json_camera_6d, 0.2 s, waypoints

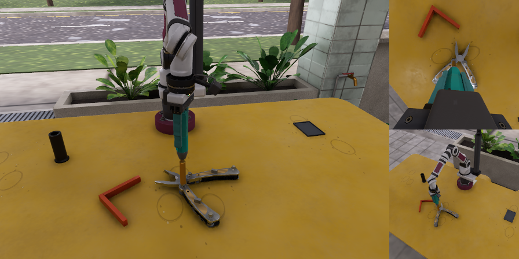R -35 25 713, -3 87 50, 32 -46 83, 30. Camera 548, 0 -88 -48
{"arm": {"position": [-0.035, 0.025, 0.713], "rotation": [-0.947, -0.182, 0.266, 0.321, -0.462, 0.827], "gripper": 0.030}}

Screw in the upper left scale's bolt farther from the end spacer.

{"arm": {"position": [-0.035, 0.029, 0.715], "rotation": [-0.947, -0.180, 0.267, 0.321, -0.460, 0.828], "gripper": 0.000}}
